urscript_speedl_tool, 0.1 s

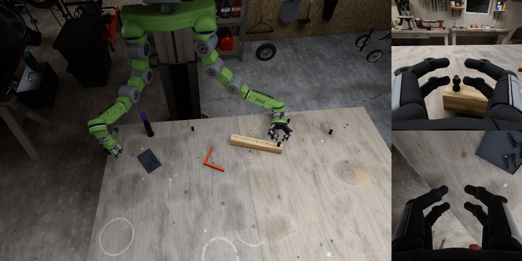R -543 1148 697, -1 100 0, 89 1 -46, 28, tips 18 -22 147, 18 22 147, -18 22 147, -18 -22 147. L 414 1170 760, -13 0 -99, -99 0 13, 23, tips 18 20 130, 18 -20 131, -18 -19 130, -18 19 131. Base. Camera 1286, -5 81 58, 100 7 0

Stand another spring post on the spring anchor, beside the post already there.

speedl(in_tool([0.000, 0.000, 0.000, 0.00, 0.00, 0.00]), a=5) # right
rq_move(198) # right
set_thumb([0.000, 0.000, 0.000]) # right
set_index([0.000, 0.000, 0.000]) # right
set_middle([0.000, 0.000, 0.000]) # right
set_ring([0.000, 0.000, 0.000]) # right
speedl(in_tool([0.017, 0.044, 0.041, -0.52, -0.83, 0.13]), a=5) # left
rq_move(200) # left
set_thumb([0.000, 0.000, 0.000]) # left
set_index([0.000, 0.000, 0.000]) # left
set_middle([0.000, 0.000, 0.000]) # left
set_ring([0.000, 0.000, 0.000]) # left
set_base([0.000, 0.000, 0.00])
